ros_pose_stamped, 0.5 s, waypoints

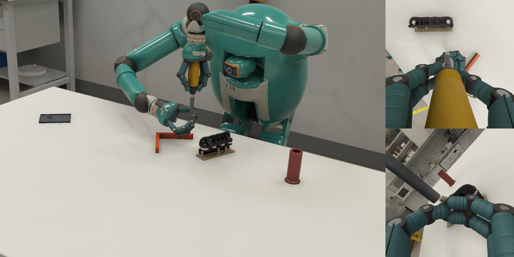R 496 -38 87, 25 97 -7, 70 -23 -68, 0, tips 0 -7 129, 12 5 130, -12 4 129. L 498 -47 222, 4 -1 -100, 85 -53 4, 22, tips 0 20 145, 12 -19 146, -12 -20 146. Base. Camera 2035 654 772, -84 -38 -38, -43 90 5
right_pose: {position: {x: 0.4960, y: -0.0380, z: 0.0867}, orientation: {x: -0.701, y: -0.206, z: -0.350, w: 0.586}}
right_gripper: {position: 0.0000}
right_thumb: {thumb_x: 0.0000, thumb_y: -0.0073, thumb_z: 0.1290}
right_index: {index_x: 0.0115, index_y: 0.0054, index_z: 0.1300}
right_middle: {middle_x: -0.0115, middle_y: 0.0037, middle_z: 0.1293}
left_pose: {position: {x: 0.4977, y: -0.0473, z: 0.2217}, orientation: {x: 0.875, y: 0.484, z: 0.016, w: 0.014}}
left_gripper: {position: 0.0218}
left_thumb: {thumb_x: 0.0000, thumb_y: 0.0197, thumb_z: 0.1451}
left_index: {index_x: 0.0115, index_y: -0.0186, index_z: 0.1461}
left_middle: {middle_x: -0.0115, middle_y: -0.0198, middle_z: 0.1462}
base: {forward: 0.0000, left: 0.0000, turn_left: 0.000}

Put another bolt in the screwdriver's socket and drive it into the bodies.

right_pose: {position: {x: 0.4961, y: -0.0380, z: 0.0874}, orientation: {x: -0.701, y: -0.207, z: -0.350, w: 0.586}}
right_thumb: {thumb_x: 0.0000, thumb_y: -0.0063, thumb_z: 0.1281}
right_index: {index_x: 0.0115, index_y: 0.0015, index_z: 0.1271}
right_middle: {middle_x: -0.0115, middle_y: 0.0037, middle_z: 0.1290}
left_pose: {position: {x: 0.4990, y: -0.0431, z: 0.2218}, orientation: {x: 0.873, y: 0.488, z: 0.015, w: 0.020}}
left_gripper: {position: 0.0068}
left_thumb: {thumb_x: 0.0000, thumb_y: 0.0016, thumb_z: 0.1375}
left_index: {index_x: 0.0115, index_y: -0.0052, index_z: 0.1416}
left_middle: {middle_x: -0.0115, middle_y: -0.0038, middle_z: 0.1402}
